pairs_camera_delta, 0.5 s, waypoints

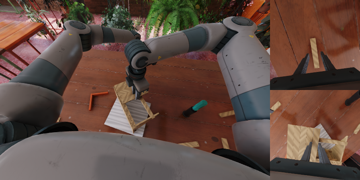R 6 27 504, -1 53 84, 45 76 -48, 26. L -4 -217 825, 0 53 85, -28 82 -50, 50. Base. Camera 630, 0 -53 -85

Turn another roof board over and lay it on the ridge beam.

R: position x=-1 y=+0 z=+1 grip=-26 | L: position x=+0 y=+0 z=+0 | base forward=+0 left=+0 turn_left=+0.0
